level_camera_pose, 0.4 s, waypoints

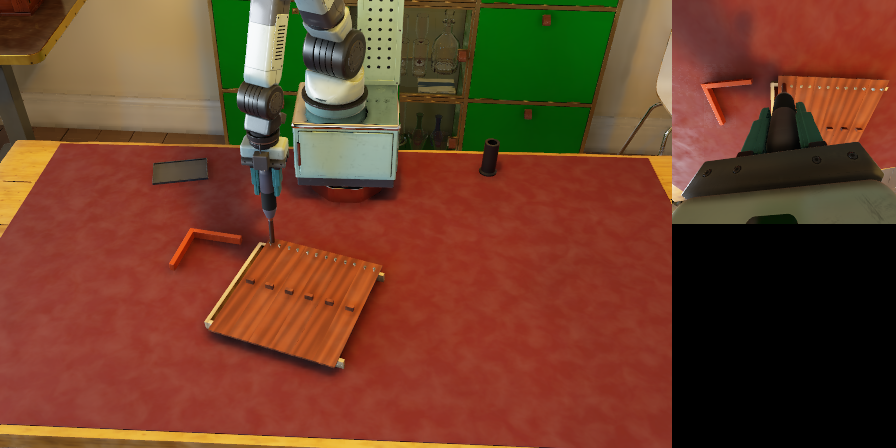R -156 941 1249, 0 100 -1, 99 0 -13, 34. Camera 1129, 0 64 77, 100 1 0
R461735562500600499599500487034

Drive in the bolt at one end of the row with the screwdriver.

R461736563499600499599501487001
